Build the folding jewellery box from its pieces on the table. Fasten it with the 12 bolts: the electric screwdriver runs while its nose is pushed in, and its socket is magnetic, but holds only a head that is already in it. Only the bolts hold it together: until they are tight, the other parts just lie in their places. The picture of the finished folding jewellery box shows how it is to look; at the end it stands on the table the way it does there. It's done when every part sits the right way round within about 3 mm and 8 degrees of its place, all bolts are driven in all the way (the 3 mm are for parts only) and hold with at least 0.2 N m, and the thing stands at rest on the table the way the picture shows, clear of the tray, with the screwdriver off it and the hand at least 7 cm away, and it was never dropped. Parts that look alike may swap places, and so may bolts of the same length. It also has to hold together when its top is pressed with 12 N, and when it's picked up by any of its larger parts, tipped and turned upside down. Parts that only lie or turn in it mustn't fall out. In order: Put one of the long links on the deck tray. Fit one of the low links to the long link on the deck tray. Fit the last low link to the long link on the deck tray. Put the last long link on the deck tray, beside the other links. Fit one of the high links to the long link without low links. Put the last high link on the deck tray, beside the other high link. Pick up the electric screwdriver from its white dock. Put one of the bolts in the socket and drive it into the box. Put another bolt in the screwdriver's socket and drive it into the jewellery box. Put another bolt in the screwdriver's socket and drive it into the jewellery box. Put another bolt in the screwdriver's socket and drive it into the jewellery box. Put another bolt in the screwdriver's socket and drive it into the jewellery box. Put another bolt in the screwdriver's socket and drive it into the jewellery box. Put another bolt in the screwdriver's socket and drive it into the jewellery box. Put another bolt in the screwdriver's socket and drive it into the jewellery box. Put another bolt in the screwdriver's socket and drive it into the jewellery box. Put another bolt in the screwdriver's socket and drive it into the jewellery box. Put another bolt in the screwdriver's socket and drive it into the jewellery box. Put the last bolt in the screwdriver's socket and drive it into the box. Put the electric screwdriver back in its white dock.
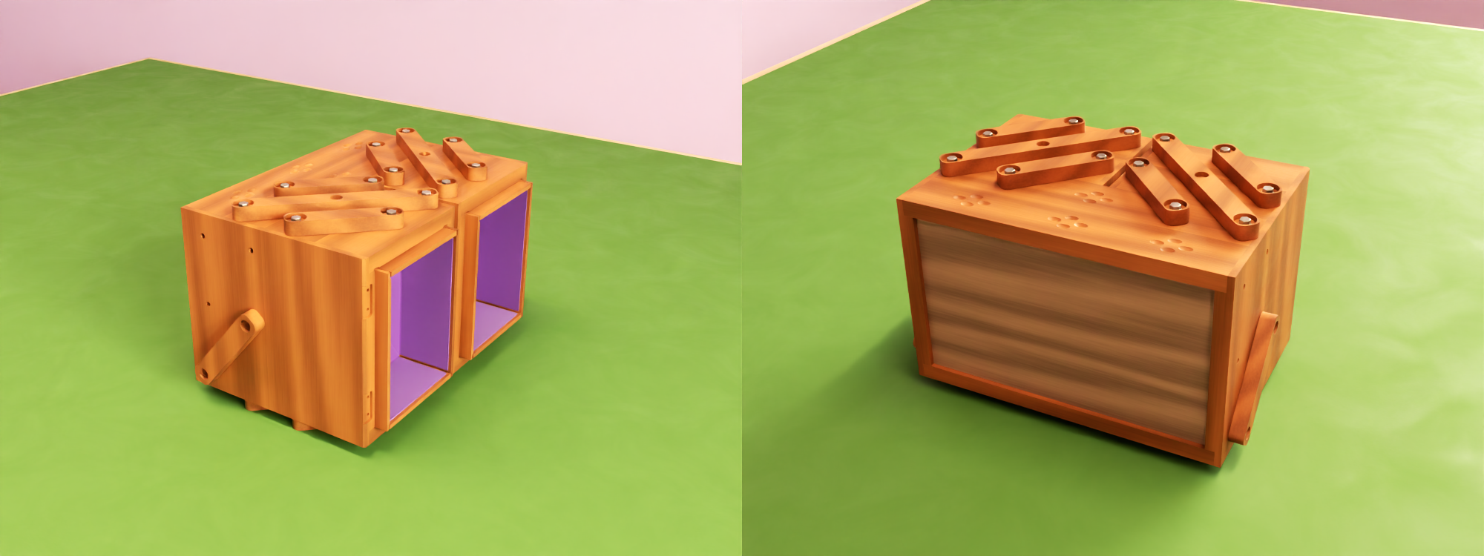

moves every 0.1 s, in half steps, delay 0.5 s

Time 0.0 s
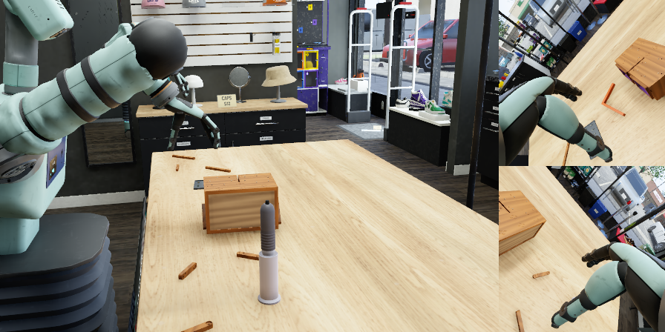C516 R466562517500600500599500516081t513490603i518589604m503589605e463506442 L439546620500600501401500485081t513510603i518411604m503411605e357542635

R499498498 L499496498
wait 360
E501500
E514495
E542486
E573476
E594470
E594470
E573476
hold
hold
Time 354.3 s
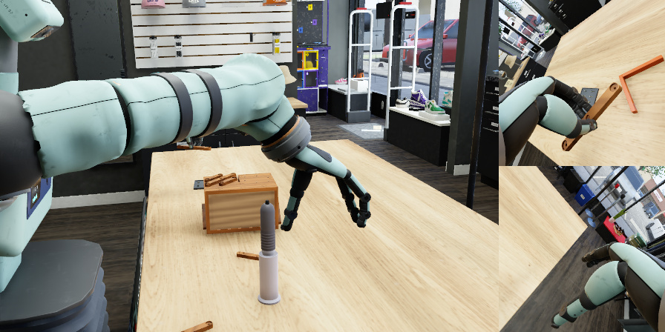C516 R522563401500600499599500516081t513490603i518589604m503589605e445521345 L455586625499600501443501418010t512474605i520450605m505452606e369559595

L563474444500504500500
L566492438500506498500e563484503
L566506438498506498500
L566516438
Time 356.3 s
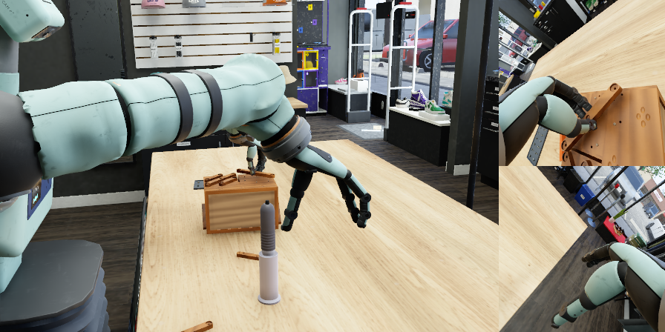C516 R522563401500600499599500516081t513490603i518589604m503589605e445521345 L502596582499600501435500424010t512474605i520450605m505452606e417568586

Lt500494499
hold
Lt500494498
hold
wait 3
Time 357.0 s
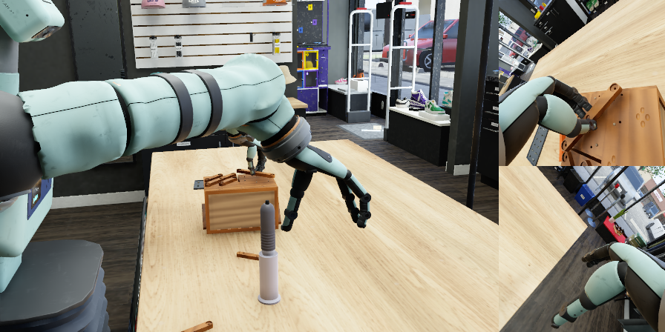C516 R522563401500600499599500516081t513490603i518589604m503589605e445521345 L502596582499600501435501424010t512474605i520450605m505452606e417568586

hold
hold
hold
hold
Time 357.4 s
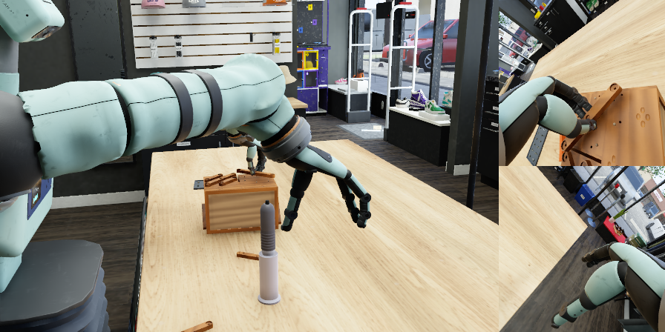C516 R522563401500600499599500516081t513490603i518589604m503589605e445521345 L502596582499600501435501424010t512474605i520450605m505452606e417568586

hold
Lt501494499
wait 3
Lt500494498i500502499
hold
hold
Lt499494499
hold
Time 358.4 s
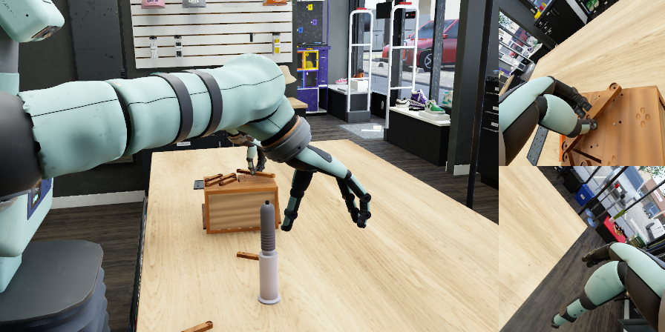C516 R522563401500600499599500516081t513490603i518589604m503589605e445521345 L502596582499600501435501424010t513474605i520450605m505452606e417568586

hold
hold
hold
hold
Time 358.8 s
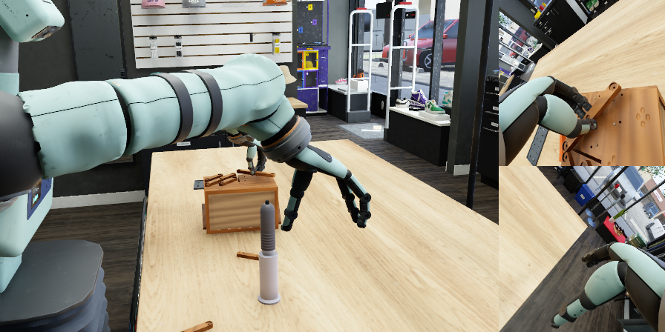C516 R522563401500600499599500516081t513490603i518589604m503589605e445521345 L502596582499600501435501424010t513474605i520450605m505452606e417568586

hold
hold
hold
hold
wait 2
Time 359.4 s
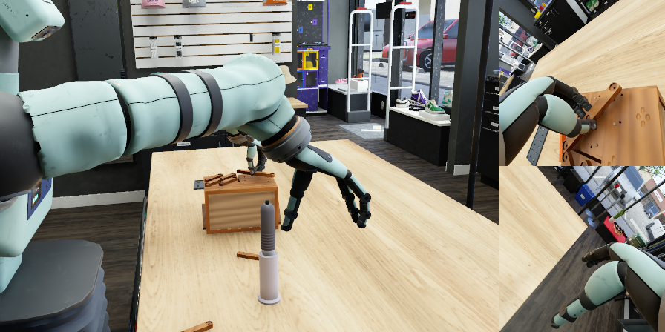C516 R522563401500600499599500516081t513490603i518589604m503589605e445521345 L502596582499600501435501424010t513474605i520450605m505452606e417568586

hold
hold
hold
hold
hold
hold
Lt500493498
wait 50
L498498502500502500500
L500498502502506500500
L500500502502506500500
L498500502502506500500
L500500502502506500500
L500498502502508500500
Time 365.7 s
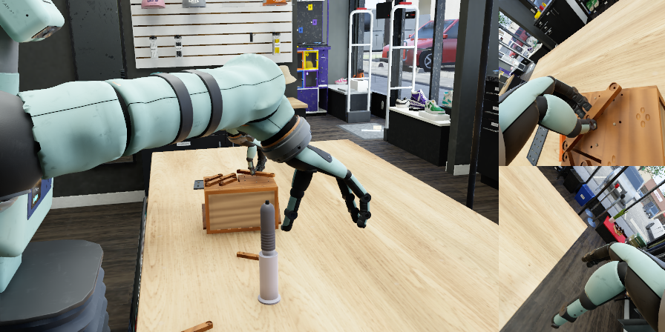C516 R522563401500600499599500516081t513490603i518589604m503589605e445521345 L502596582499600501435500424010t513474605i520450605m505452606e416568586

L500500502502508500500
L500504500502506500500
L500506500
L498506500
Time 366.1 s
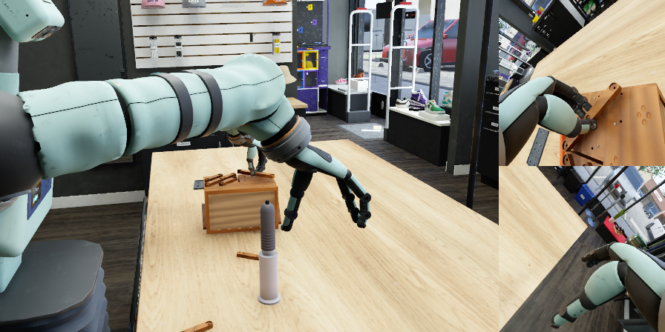C516 R522563401500600499599500516081t513490603i518589604m503589605e445521345 L503597583499600503432501427010t513474605i520450605m505452606e416568586

L498506500
L498504500
hold
hold
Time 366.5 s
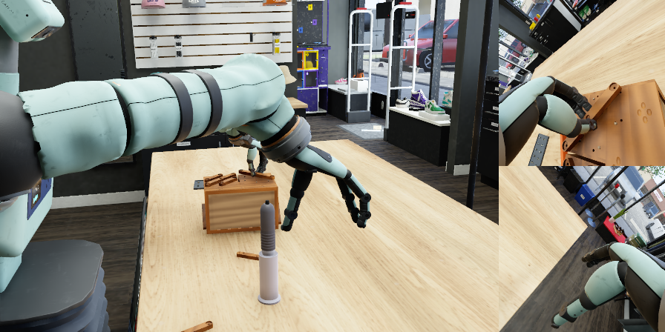C516 R522563401500600499599500516081t513490603i518589604m503589605e445521345 L503598583498600504428502431010t513474605i520450605m505452606e416568586

L496498499
L495498497
L496498497
L500498500t500495499i499502500
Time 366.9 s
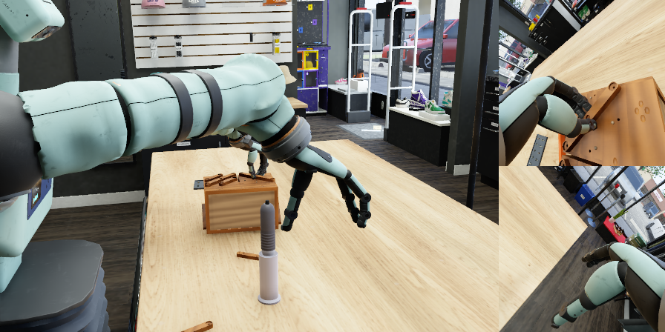C516 R522563401500600499599500516081t513490603i518589604m503589605e445521345 L503600583498600504428502431010t513474605i520450605m505452606e415569586

Lm500503499
L500496502
L499498504t501496499i500502500
Lm500503499
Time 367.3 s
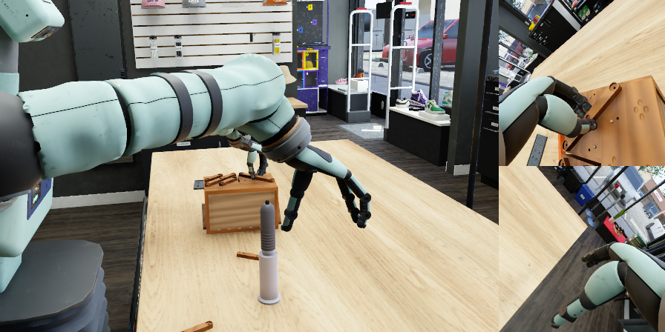C516 R522563401500600499599500516081t513490603i518589604m503589605e445521345 L503600583498600504428502431008t513472604i520450605m505453605e415569586

hold
L496498499t500495499i500502499
hold
Lt500496499
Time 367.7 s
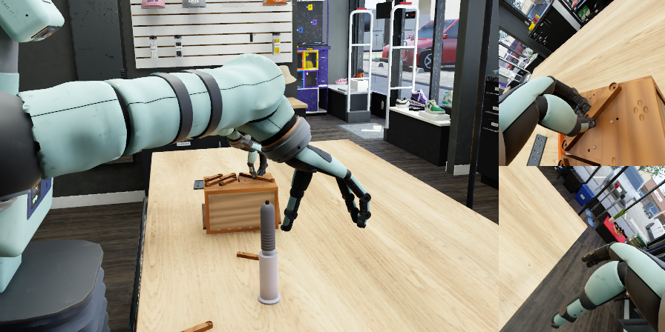C516 R522563401500600499599500516081t513490603i518589604m503589605e445521345 L503600583498600504428502431005t513471604i519452605m505454605e415569586

Lt500499499i500501500m500501499
Lt500501500i500499501m500499500
Lt500501500i500498500m500498500
Lt500502500i500498500m500498500
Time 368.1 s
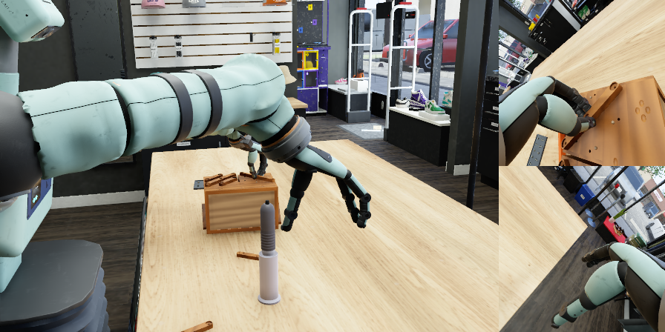C516 R522563401500600499599500516081t513490603i518589604m503589605e445521345 L503600583498600504428502431004t513470604i520452605m506454606e415569586

Lt500503500i500497500m500497500
Lt500505500i500495500m500495500
Lt500511500i500490500m500489500
Lt500513500i500490500m500489500
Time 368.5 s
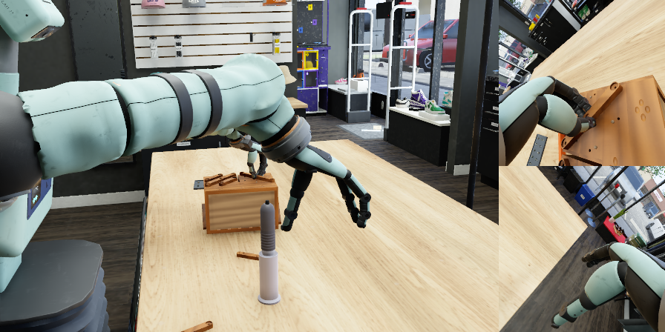C516 R522563401500600499599500516081t513490603i518589604m503589605e445521345 L503600583498600504428502431006t513471604i520452606m506453606e415569586

Lt500513500
Lt500510500
hold
hold
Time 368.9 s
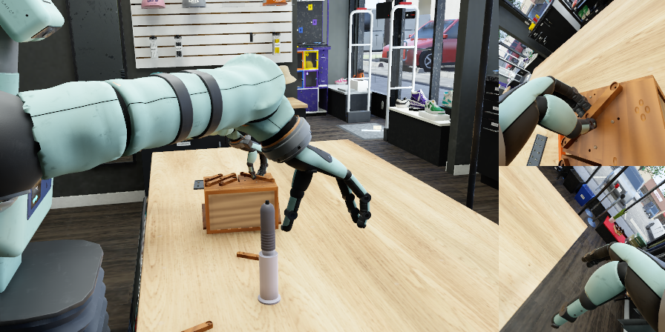C516 R522563401500600499599500516081t513490603i518589604m503589605e445521345 L503600583498600504428502431014t513474604i520448605m506448606e415569586

Lt500499500m500501499
Lt500492500i500502500m500503499
Lt500491500i500503500
hold
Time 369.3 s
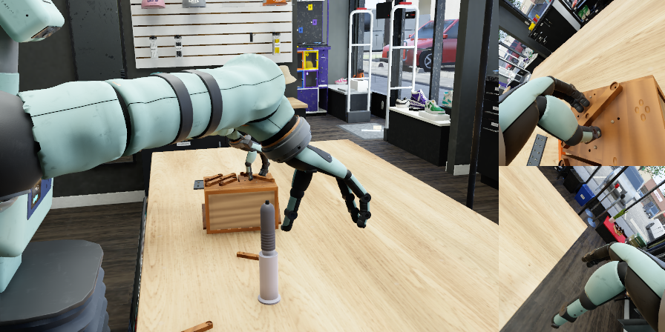C516 R522563401500600499599500516081t513490603i518589604m503589605e445521345 L503600583498600504428502431036t513488604i520439605m506439606e415569586

Lt500498500i500499500m500498500
hold
hold
Lt500501500i500499500
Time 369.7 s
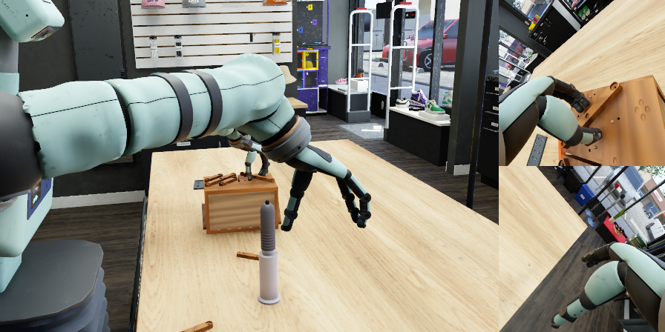C516 R522563401500600499599500516081t513490603i518589604m503589605e445521345 L503600583498600504428502431031t513484604i520440605m506441605e415569586

hold
hold
Lt500501501
hold
hold
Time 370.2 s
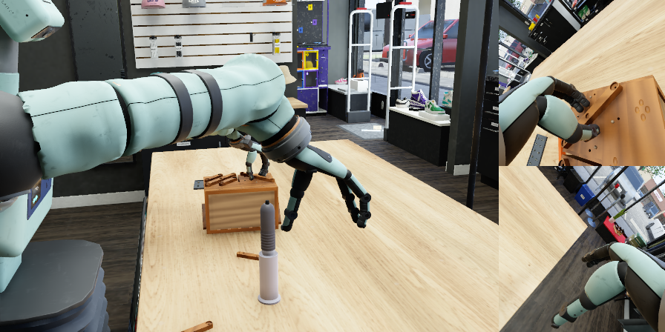C516 R522563401500600499599500516081t513490603i518589604m503589605e445521345 L503600583498600504428502431031t513482604i520439605m506439605e415569586

Lt500502500
hold
hold
hold
hold
Lt500502500
hold
hold
hold
hold
hold
hold
hold
hold
hold
hold
hold
hold
hold
Lt500499500
hold
hold
hold
hold
Lt500499500
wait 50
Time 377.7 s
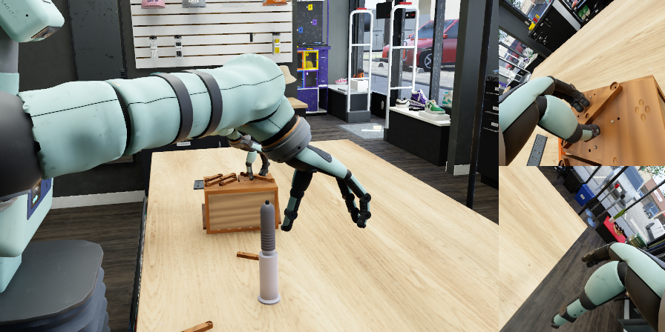C516 R522563401500600499599500516081t513490603i518589604m503589605e445521345 L503600583498600504428502431030t513482604i520439605m506439605e415569586

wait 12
L498498500496494499500
L500498500494488499500
L500498500496490497500
hold
hold
Lt500498500i500503500m500502500
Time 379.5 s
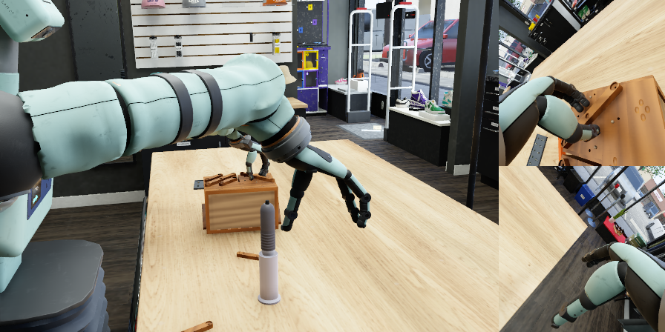C516 R522563401500600499599500516081t513490603i518589604m503589605e445521345 L503600583498600504429501430030t513482604i520439605m506439605e415569586

Lt500496500i500505500m500504500
Lt500496500
Lt500496500i500505500m500504500
Lt500496500i500501500m500504500
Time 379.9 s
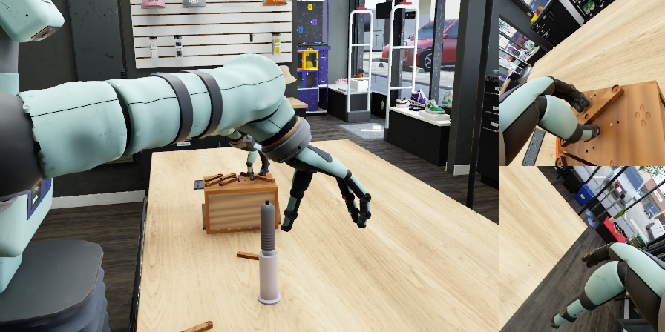C516 R522563401500600499599500516081t513490603i518589604m503589605e445521345 L503600583499600501433501426030t513482604i520440605m506439605e416569585

Lt500496500i500499500m500504500
Lt500496500m500504500
Lt500496500m500504500
Lt500496500m500504500
Lt500496500m500504500
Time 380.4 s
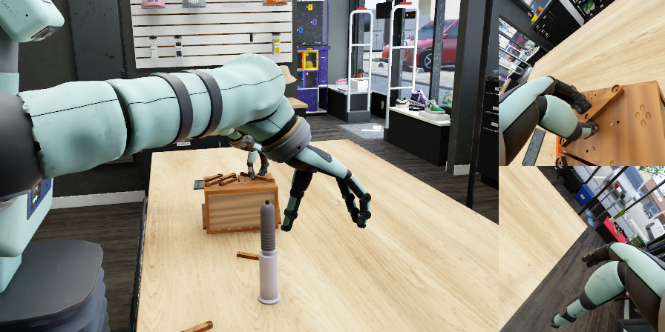C516 R522563401500600499599500516081t513490603i518589604m503589605e445521345 L503600583499600501433501426020t513477604i520445605m506444605e416569585

Lt500496500m500505500
Lt500496500m500505500
Lt500496500m500505500
hold
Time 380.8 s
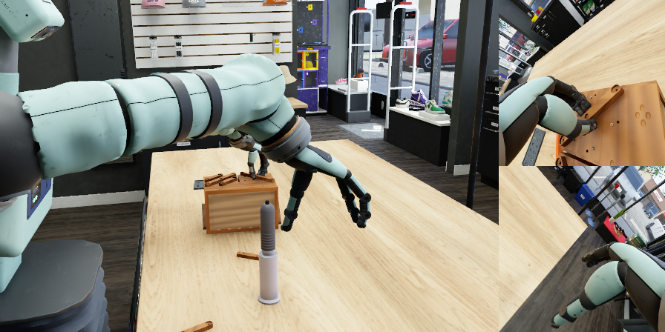C516 R522563401500600499599500516081t513490603i518589604m503589605e445521345 L503600583499600501432501426014t513473604i520443605m506449605e416569585

Lt500496498i500502499m499502498
Lt500493498i500504500m499504498e504516491
Li500504500
hold
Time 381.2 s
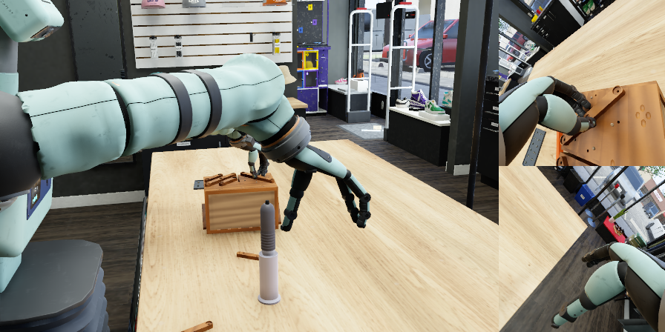C516 R522563401500600499599500516081t513490603i518589604m503589605e445521345 L503600583499600502432501426010t513470605i520443605m506452606e416569585

hold
Lm500505498
hold
hold
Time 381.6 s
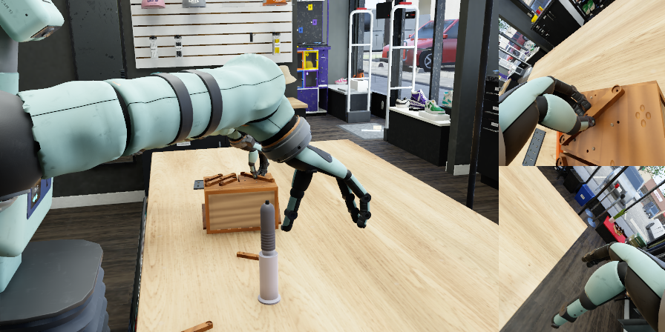C516 R522563401500600499599500516081t513490603i518589604m503589605e445520345 L503600583499600502432501426007t513468604i520446605m505452606e416571585

hold
hold
hold
L498496502
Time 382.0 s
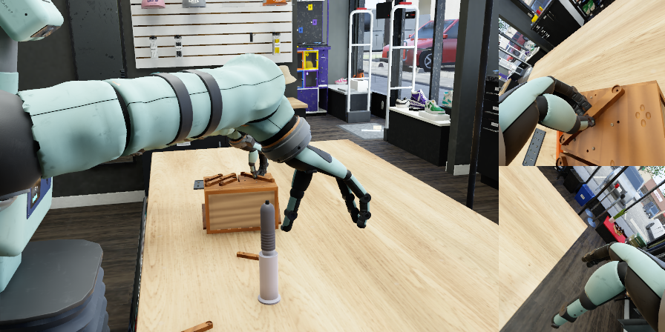C516 R522563401500600499599500516081t513490603i518589604m503589605e445521345 L503600583499600502432501426006t512468605i520448605m506452606e416571584

L498492502
L498488500
L498484500
L496486499i500501499
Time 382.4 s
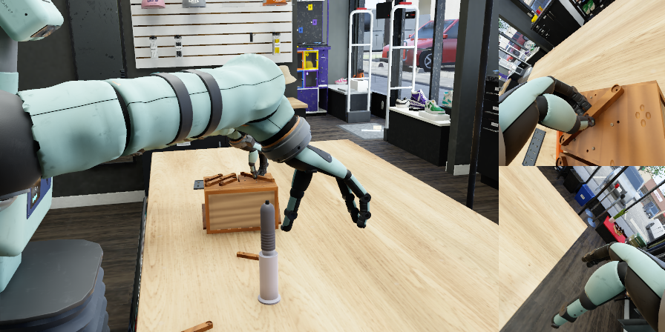C516 R522563401500600499599500516081t513490603i518589604m503589605e445521345 L503600583499600502432501426006t512468605i520448605m506452606e416571584

L496492499
hold
hold
hold
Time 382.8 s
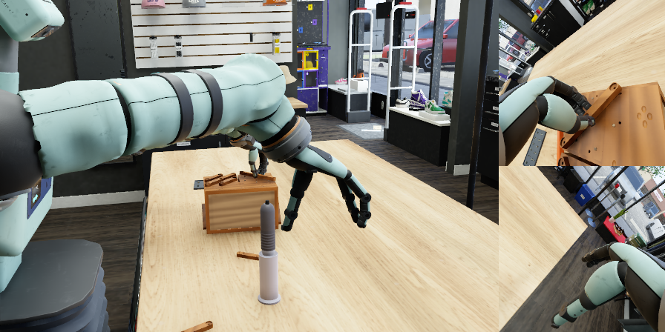C516 R522563401500600499599500516081t513490603i518589604m503589605e445521345 L503598583499600501432501426006t513468605i520447605m506452606e416570585

hold
L498496500
hold
hold
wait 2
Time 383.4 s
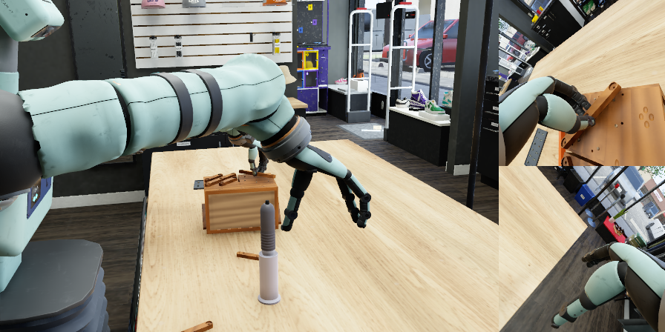C516 R522563401500600499599500516081t513490603i518589604m503589605e445520345 L503598583499600501432501426006t513468605i520447605m506452606e416570585

hold
hold
Li500501500
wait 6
Lt499494498
hold
hold
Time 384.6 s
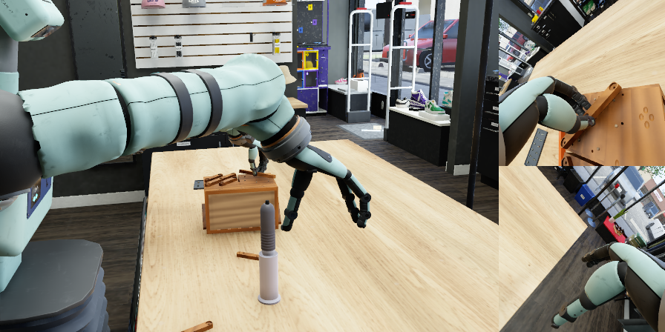C516 R522563401500600499599500516081t513490603i518589604m503589605e445520345 L503598583499600501432501426006t513468605i520447605m506452606e416570585

Lm499505498
hold
hold
hold
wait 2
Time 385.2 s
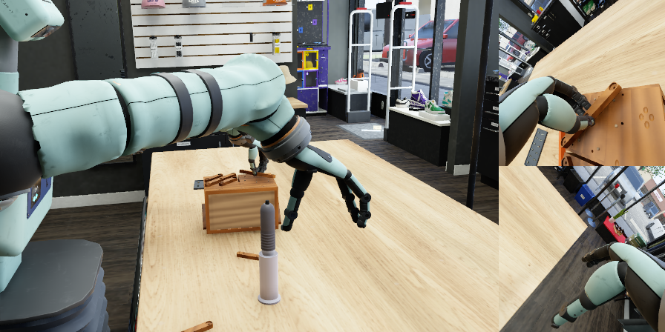C516 R522563401500600499599500516081t513490603i518589604m503589605e445520345 L503598583499600501432501426005t512468604i520447605m506452606e416570585

hold
hold
hold
hold
